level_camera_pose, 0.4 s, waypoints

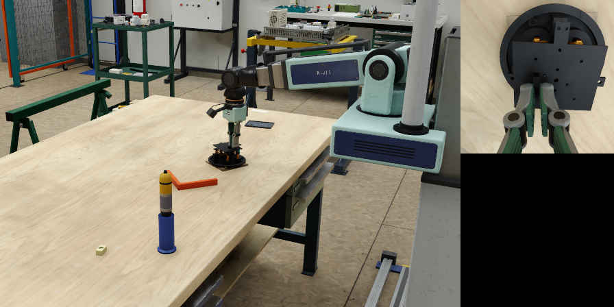R 25 646 1919, 1 100 0, -58 0 81, 5. Base. Camera 1488, 1 34 94, 100 -2 0
R506662730501600500442500581005 B500500500

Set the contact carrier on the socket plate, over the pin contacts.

R506665730499600500442500581000
